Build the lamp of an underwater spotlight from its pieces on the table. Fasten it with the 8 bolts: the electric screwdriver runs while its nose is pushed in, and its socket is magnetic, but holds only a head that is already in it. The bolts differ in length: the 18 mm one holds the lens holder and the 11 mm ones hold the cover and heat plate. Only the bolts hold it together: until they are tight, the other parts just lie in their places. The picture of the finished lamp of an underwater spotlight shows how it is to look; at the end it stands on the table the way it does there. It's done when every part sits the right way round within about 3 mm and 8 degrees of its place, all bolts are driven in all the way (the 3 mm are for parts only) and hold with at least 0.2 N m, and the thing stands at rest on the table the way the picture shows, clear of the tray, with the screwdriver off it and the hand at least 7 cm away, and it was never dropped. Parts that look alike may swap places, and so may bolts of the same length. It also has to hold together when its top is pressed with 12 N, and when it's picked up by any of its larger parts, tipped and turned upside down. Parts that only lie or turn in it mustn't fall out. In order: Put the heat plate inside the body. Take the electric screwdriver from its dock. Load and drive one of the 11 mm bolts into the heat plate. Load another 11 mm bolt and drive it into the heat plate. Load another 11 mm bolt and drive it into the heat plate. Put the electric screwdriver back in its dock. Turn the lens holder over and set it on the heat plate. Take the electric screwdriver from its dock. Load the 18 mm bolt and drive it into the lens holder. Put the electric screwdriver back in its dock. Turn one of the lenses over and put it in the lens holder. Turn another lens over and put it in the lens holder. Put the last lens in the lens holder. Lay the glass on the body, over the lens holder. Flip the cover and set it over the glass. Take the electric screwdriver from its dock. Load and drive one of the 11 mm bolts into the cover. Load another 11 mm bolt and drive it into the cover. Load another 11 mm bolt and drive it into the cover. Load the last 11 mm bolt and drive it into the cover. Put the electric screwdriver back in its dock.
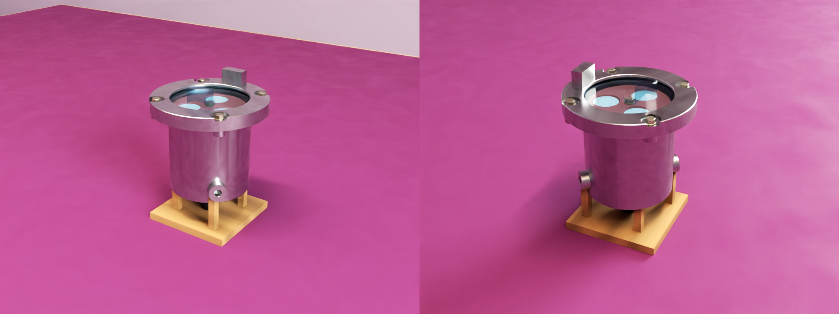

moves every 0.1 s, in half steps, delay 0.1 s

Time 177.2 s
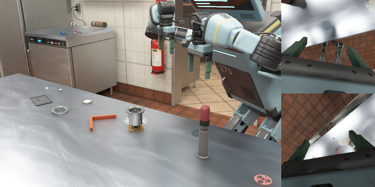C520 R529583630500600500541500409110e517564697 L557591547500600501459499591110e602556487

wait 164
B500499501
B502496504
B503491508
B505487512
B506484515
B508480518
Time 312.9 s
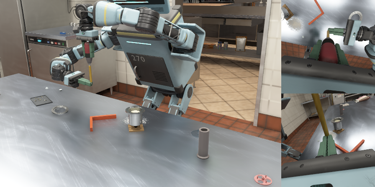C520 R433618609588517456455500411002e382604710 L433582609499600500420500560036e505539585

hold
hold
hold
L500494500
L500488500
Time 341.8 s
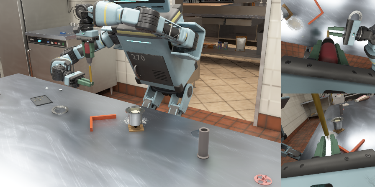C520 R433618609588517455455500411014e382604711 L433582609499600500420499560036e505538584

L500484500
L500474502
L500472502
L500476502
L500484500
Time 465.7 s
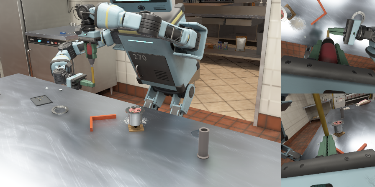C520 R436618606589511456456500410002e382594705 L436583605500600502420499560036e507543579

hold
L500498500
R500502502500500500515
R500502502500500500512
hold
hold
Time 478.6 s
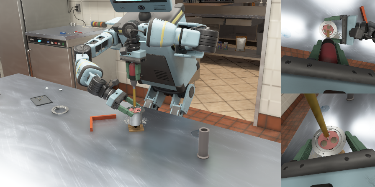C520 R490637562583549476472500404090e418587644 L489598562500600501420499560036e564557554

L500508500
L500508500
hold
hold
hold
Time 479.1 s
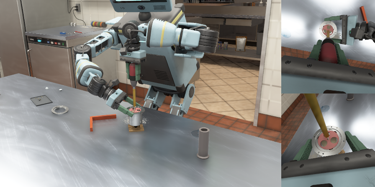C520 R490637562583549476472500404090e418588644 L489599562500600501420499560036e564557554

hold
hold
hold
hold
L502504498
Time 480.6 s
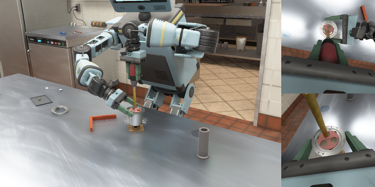C520 R490637562583549476472500404090e418587644 L489599563500600501420500560036e564557554

hold
L502498498
hold
hold
L500500500
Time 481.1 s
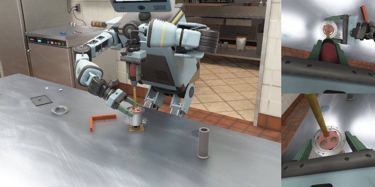C520 R490637562583549476472500404090e418587644 L489599562500600501420499560036e565557554

L500502502
L500504502
L500502498
hold
hold
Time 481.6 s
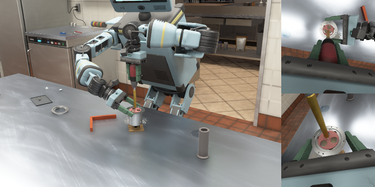C520 R490637562583549476472500404090e418587644 L489600562500600501420499560036e565558554

hold
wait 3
L500500500
L500502500
L500506500
L500510500
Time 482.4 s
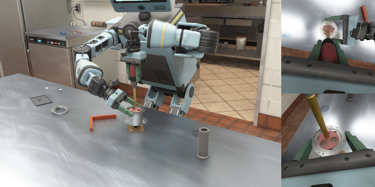C520 R490637562583549476472500404090e418587644 L489600562500600501420499560036e565558554

L500512500
L502510500
L502512500
hold
L500510498
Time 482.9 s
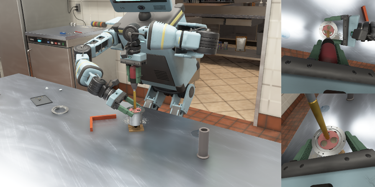C520 R490637562583549476472500404090e418588644 L489602562500600501420499560036e565559554

hold
hold
hold
hold
hold
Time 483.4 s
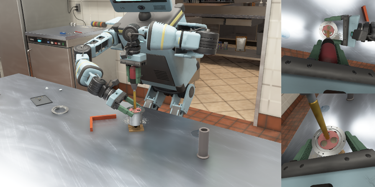C520 R490637562583549476472500404090e418588644 L489602562500600501420499560036e565559554

hold
hold
L500508500
hold
hold
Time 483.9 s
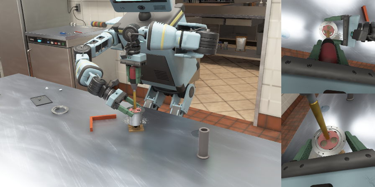C520 R490637562583549476472500404090e418588644 L489602562500600501420499560036e565559554

hold
L500508500
hold
hold
hold
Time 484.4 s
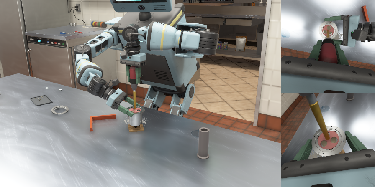C520 R490637562583549476472500404090e418588644 L489602562500600501420500560036e564559554

L500508498
hold
Le502496500
L500508500
L502508500
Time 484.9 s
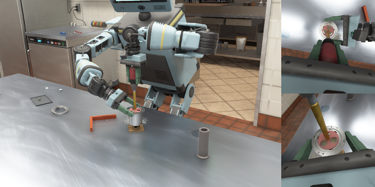C520 R490637562583549476472500404090e418587644 L489603562500600501420500560036e564559554

L502510500
hold
hold
hold
L500508500
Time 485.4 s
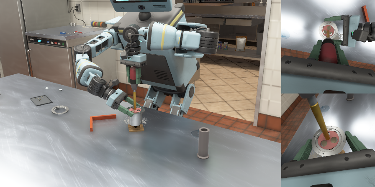C520 R490637562583549476472500404090e418587644 L489603562500600501420499560036e565558554

hold
hold
L500510500
hold
hold
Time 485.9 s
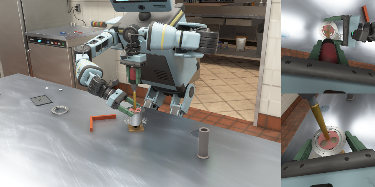C520 R490637562583549476472500404090e418587644 L489603562500600501420500560036e565558554

hold
hold
hold
hold
hold
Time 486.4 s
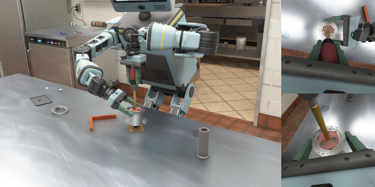C520 R490637562583549476472500404090e418587644 L489603562500600501420500560036e565559554

hold
hold
hold
L502508498
hold
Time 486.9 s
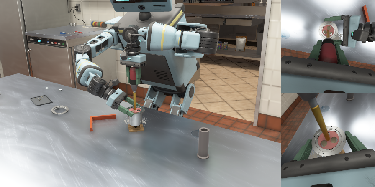C520 R490637562583549476472500404090e418587644 L489603562500600501420500560036e565559554

hold
hold
L500508500
hold
hold
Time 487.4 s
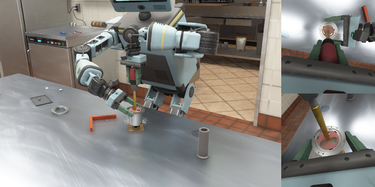C520 R490637562583549476472500404090e418587644 L489603562500600501420499560036e565559554

hold
hold
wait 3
L502506498
L502504498
L502498498
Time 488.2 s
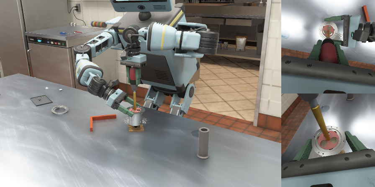C520 R490637562583549476472500404090e418587644 L489603562500600501420499560036e565559554

L500494498
L500492500
L500486500
L500484500
L500488500
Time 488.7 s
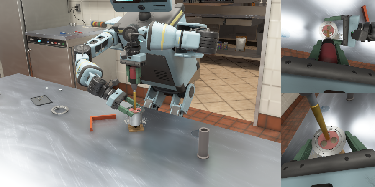C520 R490637562583549476472500404090e418587644 L489602562500600501420499560036e565558554

hold
L500496498
hold
L500498500
hold
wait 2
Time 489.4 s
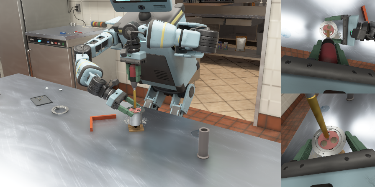C520 R490637562583549476472500404090e418587644 L489600562500600501420500560036e564557554

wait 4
R500506500500500502518
hold
hold
hold
R498498500 L502496500
R494494501 L504492497
